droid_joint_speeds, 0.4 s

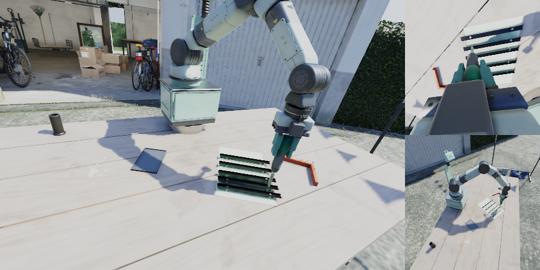R joints -20 51 -12 84 12 46 37, 549 89 163, 0 -1 -100, -54 -84 1, 34. Camera 861 -373 451, -77 43 -47, 43 90 11

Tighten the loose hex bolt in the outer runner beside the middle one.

[-0.16, 0.18, -0.13, -0.40, -0.13, 0.42, 0.22, 1.00]
